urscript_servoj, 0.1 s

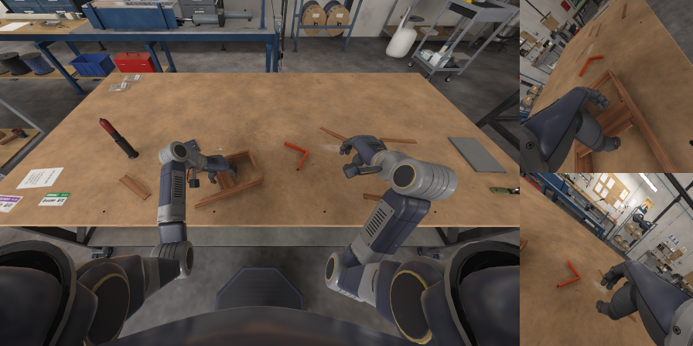R joints 17 16 5 132 17 -94 -12, 448 -269 254, 34 1 -94, 94 0 34, 30, tips 15 25 125, 24 69 126, 6 69 126, -10 40 66, -21 39 60. L joints 12 23 -5 85 39 -91 -68, 503 149 62, 7 -1 -100, -39 92 -4, 65, tips 15 -7 125, 24 -87 126, 6 -87 125, -10 -40 65, -21 -39 59. Torso joints 578. Base. Head 0 55. Camera 105 0 668, 57 0 -82, 0 -100 0
servoj([0.2967, 0.2856, 0.0861, 2.3107, 0.3039, -1.6371, -0.2094]) # right
rq_move(176) # right
set_thumb([0.015, 0.025, 0.125]) # right
set_index([0.024, 0.069, 0.126]) # right
set_middle([0.006, 0.069, 0.126]) # right
set_ring([-0.010, 0.040, 0.066]) # right
set_little([-0.021, 0.039, 0.060]) # right
servoj([0.2087, 0.4078, -0.0907, 1.4772, 0.6782, -1.5908, -1.1933]) # left
rq_move(81) # left
set_thumb([0.015, -0.007, 0.125]) # left
set_index([0.024, -0.087, 0.126]) # left
set_middle([0.006, -0.087, 0.125]) # left
set_ring([-0.010, -0.040, 0.065]) # left
set_little([-0.021, -0.039, 0.059]) # left
set_torso([0.578])
set_base([0.000, 0.000, 0.0000])
set_head([-0.0014, 0.9582])

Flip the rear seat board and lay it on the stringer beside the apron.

set_ring([-0.010, 0.041, 0.066]) # right
servoj([0.2078, 0.4298, -0.0896, 1.5050, 0.6815, -1.6310, -1.1617]) # left
set_thumb([0.015, -0.006, 0.124]) # left
set_ring([-0.010, -0.040, 0.066]) # left
set_little([-0.021, -0.039, 0.060]) # left
set_base([0.000, 0.000, -0.0001])
